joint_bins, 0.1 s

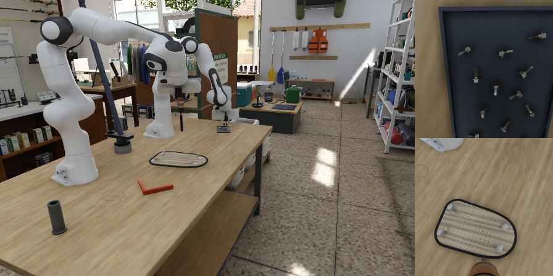R joints 9 -12 16 129 41 69 72, 450 -59 370, -24 52 -82, 91 42 0, 33. L joints -32 21 -7 144 11 15 65, 401 658 40, 0 0 -100, -91 -42 0, 8. Camera 1134 -1221 605, -40 86 -32, 91 42 -2

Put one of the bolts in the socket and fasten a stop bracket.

128 128 128 128 128 128 128 73 127 131 129 127 129 126 127 29
